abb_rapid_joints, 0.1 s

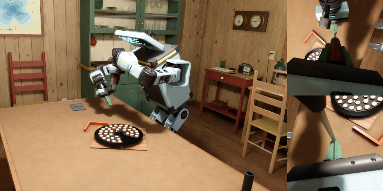R joints 94 32 -76 106 -84 62 -40, 437 7 113, -17 64 -75, 97 26 0, 1. L joints 119 25 -70 111 -83 99 -7, 427 48 282, 4 -16 -99, -100 8 -5, 32. Torso joints 393. Base. Camera 1220 1587 719, -54 -79 -29, -84 54 6
T_ROB_R: MoveAbsJ [93.6,32.2,-76.3,105.5,-84.1,62.2,-40.2], vmax, fine, tool0;
T_ROB_R: g_MoveTo 0.9;
T_ROB_L: MoveAbsJ [119.4,25.2,-69.8,111.4,-82.8,99.2,-7.5], vmax, fine, tool0;
T_ROB_L: g_MoveTo 32.0;
Set_torso [393.4];
Set_base [0.0,0.0,0.0];

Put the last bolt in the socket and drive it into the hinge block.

T_ROB_R: MoveAbsJ [93.6,32.2,-76.2,105.5,-84.0,62.1,-40.3], vmax, fine, tool0;
T_ROB_R: g_MoveTo 0.0;
T_ROB_L: MoveAbsJ [119.3,25.4,-69.7,111.7,-83.1,98.9,-7.4], vmax, fine, tool0;
T_ROB_L: g_MoveTo 0.0;
